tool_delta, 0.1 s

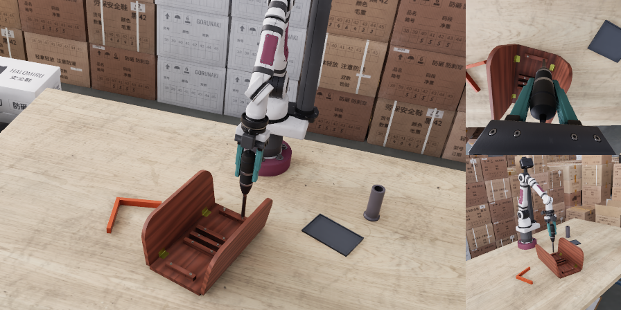R 106 1008 1294, -5 99 -11, 92 0 -38, 37. Camera 1195, 4 59 81, 100 -7 0

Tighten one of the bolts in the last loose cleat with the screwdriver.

R500500501500500500490
